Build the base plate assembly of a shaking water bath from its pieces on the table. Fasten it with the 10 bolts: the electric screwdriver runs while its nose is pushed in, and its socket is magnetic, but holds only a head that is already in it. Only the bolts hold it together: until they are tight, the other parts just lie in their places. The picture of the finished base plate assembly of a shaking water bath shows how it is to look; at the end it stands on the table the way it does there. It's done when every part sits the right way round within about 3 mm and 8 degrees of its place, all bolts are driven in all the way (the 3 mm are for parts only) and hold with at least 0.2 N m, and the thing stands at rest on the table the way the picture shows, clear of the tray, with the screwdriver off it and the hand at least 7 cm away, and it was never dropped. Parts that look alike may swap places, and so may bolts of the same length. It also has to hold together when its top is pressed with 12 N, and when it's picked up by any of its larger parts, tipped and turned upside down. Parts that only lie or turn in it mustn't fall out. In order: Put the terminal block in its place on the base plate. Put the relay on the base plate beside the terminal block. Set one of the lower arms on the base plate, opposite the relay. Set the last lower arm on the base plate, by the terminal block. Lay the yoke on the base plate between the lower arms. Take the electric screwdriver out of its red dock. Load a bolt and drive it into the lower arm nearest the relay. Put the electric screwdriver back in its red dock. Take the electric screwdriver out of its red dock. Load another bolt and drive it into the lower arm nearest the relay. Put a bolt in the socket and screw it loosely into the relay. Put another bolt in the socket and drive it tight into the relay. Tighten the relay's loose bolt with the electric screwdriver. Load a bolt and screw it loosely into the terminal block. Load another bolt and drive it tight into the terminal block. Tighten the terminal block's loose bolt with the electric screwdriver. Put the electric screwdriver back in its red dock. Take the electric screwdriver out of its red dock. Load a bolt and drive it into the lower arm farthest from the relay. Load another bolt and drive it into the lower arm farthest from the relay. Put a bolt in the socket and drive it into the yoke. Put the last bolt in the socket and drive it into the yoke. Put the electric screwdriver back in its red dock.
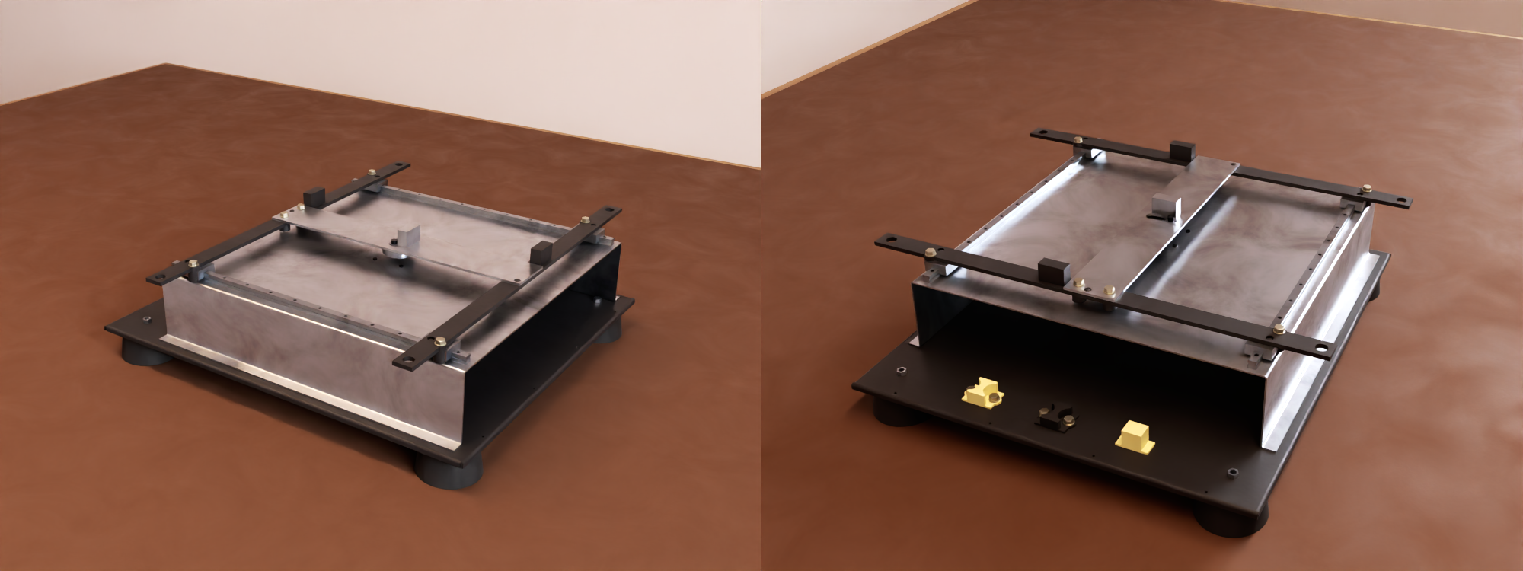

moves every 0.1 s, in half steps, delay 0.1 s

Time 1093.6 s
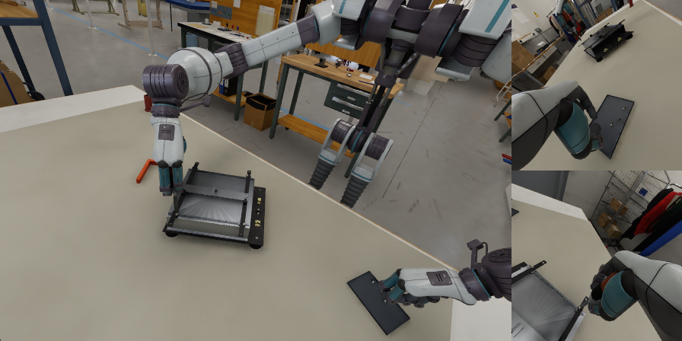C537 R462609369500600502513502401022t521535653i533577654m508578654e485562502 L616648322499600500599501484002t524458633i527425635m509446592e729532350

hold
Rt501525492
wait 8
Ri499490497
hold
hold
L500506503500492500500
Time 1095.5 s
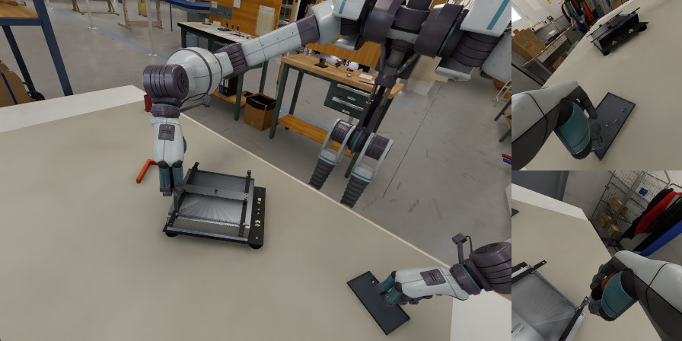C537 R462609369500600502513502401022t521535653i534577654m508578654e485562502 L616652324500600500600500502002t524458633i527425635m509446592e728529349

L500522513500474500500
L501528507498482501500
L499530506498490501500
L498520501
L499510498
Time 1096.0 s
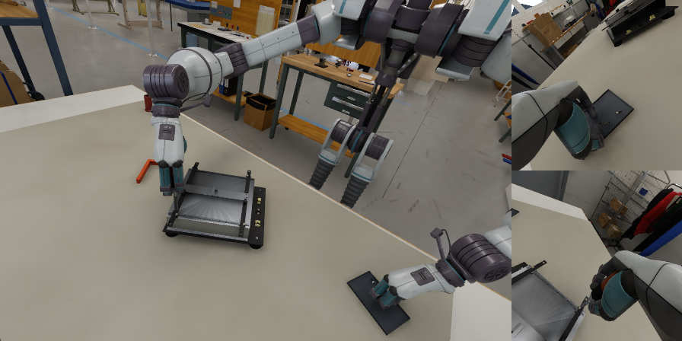C537 R462609369500600502513502401022t521535653i534577654m508578654e485562502 L616659328499600500598501522002t524458633i527425635m509446592e729535351

Rm500487495 L500506500
Rt502525492 L501506502
hold
hold
hold
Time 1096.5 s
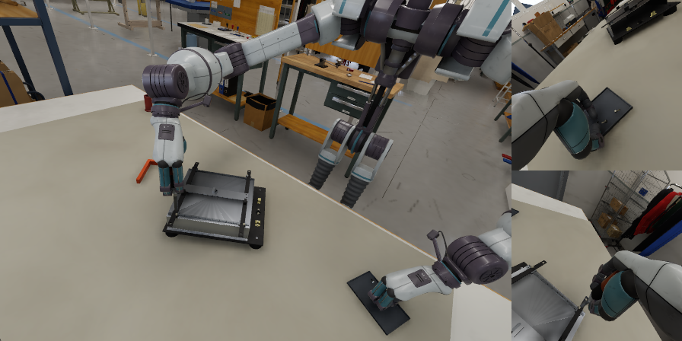C537 R462609369500600502513502401022t521535653i534577654m509578654e485562502 L616661328499600499598501522002t524458633i527425635m509446592e729536351

hold
L500500500
hold
L500496500
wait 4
L500502500
hold
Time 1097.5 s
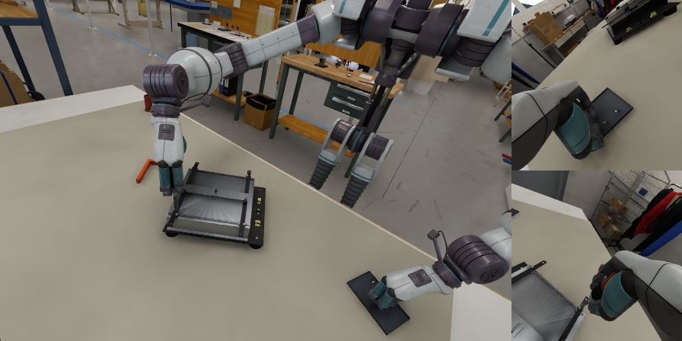C537 R462609369500600502513502401022t521535653i534577654m509578654e485562502 L616661327499600499598501522002t524458633i527425635m509446592e729536351

L501502502
hold
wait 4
L502502499
L502504499
hold
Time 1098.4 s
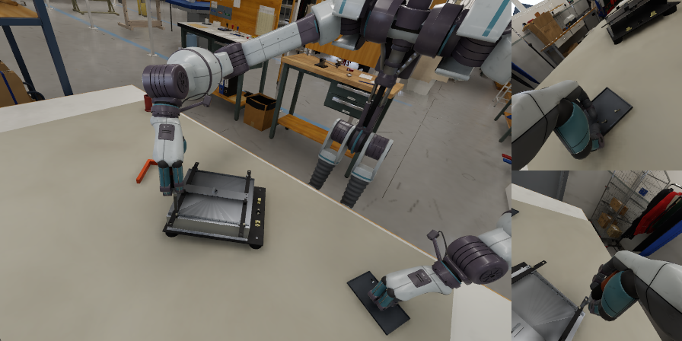C537 R462609369500600502513502401022t521535653i534577654m509578654e485562502 L616661327499600499598501522002t524458633i527425635m509446592e729537351

hold
Lt500499500i500501500
Lt500497499i500503499m500500497
Lm500501496
R500496500
L500502500t500502501i500498501m500500499
Lm500500503
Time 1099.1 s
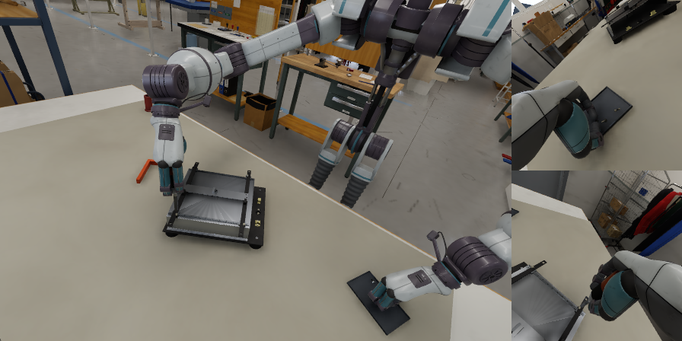C537 R462609369500600502513502401022t521535653i534577654m509578654e485562502 L616662327499600499598501522000t524455632i527428634m509447589e729537351

L500500500m499499504
Lt500502501
Li499498501
hold
hold
Rt502525492 Lt500502500
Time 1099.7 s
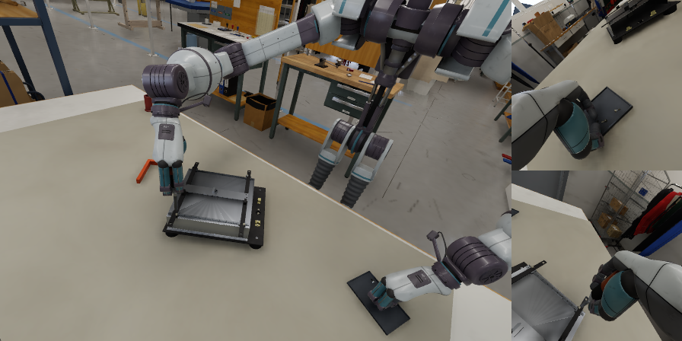C537 R462609369500600502513502401022t521535653i534577654m509578654e485562502 L616661327499600499598501522001t524457633i527426635m508446593e729537351

L500500500
L500498500t500502501i499498502
L500496500
Ri497489496 Lt500499500
hold
Li500501499
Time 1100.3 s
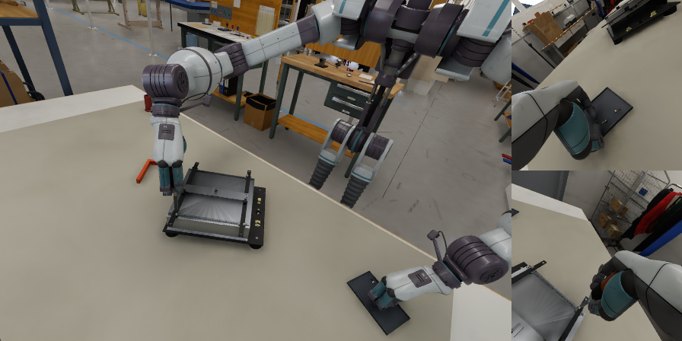C537 R462609369500600502513502401022t521535653i534577654m509578654e485562502 L616661327499600499598501522004t524459634i526424637m508446593e729536351

hold
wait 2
L500502500
L501506502
L503508503
L503508503
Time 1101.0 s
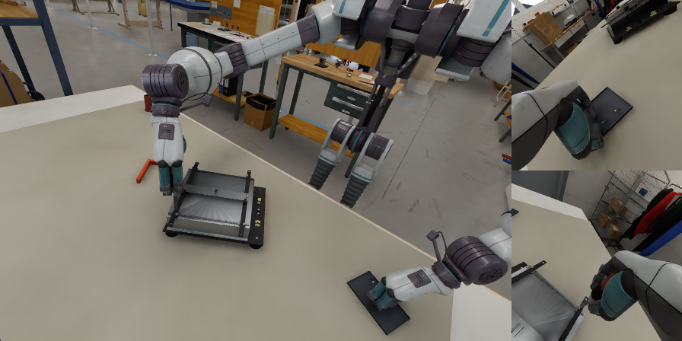C537 R462609369500600502513501401022t521535653i534577654m508578654e485562502 L615661327499600499598501522002t524458633i527426635m508446593e729537351

L504510505
Rm500487494 L504512505
hold
Li500500501
Lt501501501
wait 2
Li499499502
Ri498490497
hold
Lt501497501i500503501
Lt501496501i501504501
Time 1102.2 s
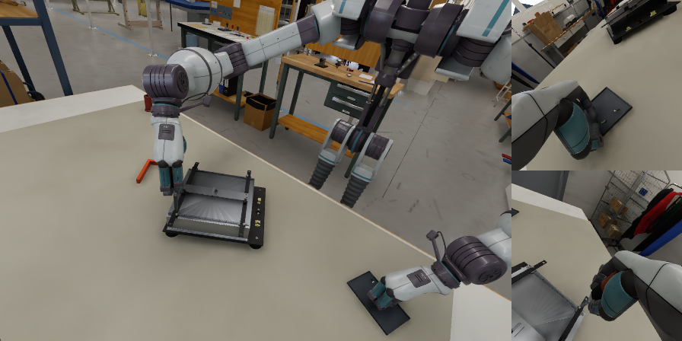C537 R462609369500600502513502401022t521535653i534577654m509578654e485562502 L615662328499600499598501522001t523457633i527426635m508446593e729537351

hold
Lt500496500i500504501
Li500504501
Lt500497500
L504504502t500497500i500502501
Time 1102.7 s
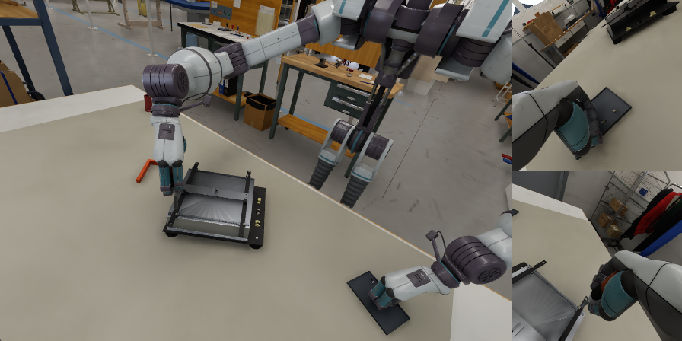C537 R462609369500600502513501401022t521535653i534577654m509578654e485562502 L615662328499600499598501522000t524452633i528433634m508446593e729537351

L504498502t501501500i500499501
L503488500t501500499i500501499m500500498
L501476502t501498499i501503499m501501496
L501470502
L501476502t500497499i500503499m500500496
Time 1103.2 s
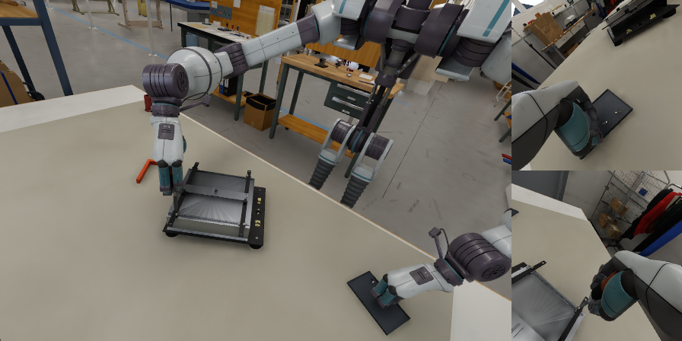C537 R462609369500600501513501401022t521535653i534577654m509578654e485562502 L616658328499600499598501522000t525451633i528434635m509446590e730536351

L500486500m500500496
Lm500500496
Rt501525492 Lm500500496
Lm500500496
hold
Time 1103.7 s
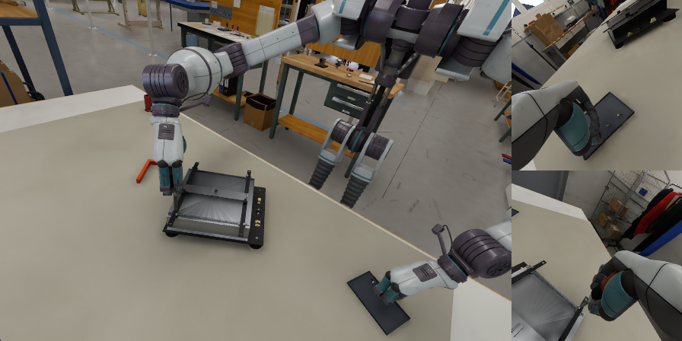C537 R462609369500600502513501401022t521535653i534577654m509578654e485562502 L616655328499600499598501522000t524451633i528435635m509446584e732534352

Lm500499498
hold
Lm500499499
hold
hold
L501500502
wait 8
R503494500
R513482497498496501500 L497494505492498499500
